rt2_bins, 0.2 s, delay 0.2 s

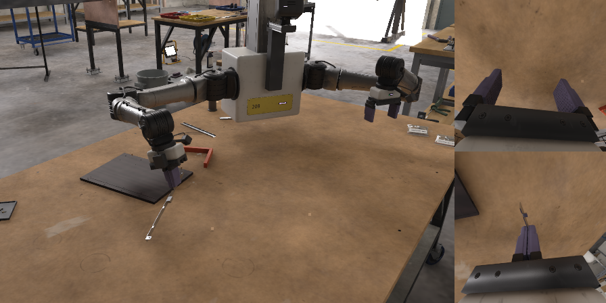R 509 -526 112, 29 17 -94, 64 70 32, 0. L 453 248 196, 0 0 -100, 0 -100 0, 94. Base. Camera 1528 -790 705, -83 35 -43, 38 93 2

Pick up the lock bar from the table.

0 129 163 130 140 123 145 254 128 128 128 128 128 128 0 128 128 128
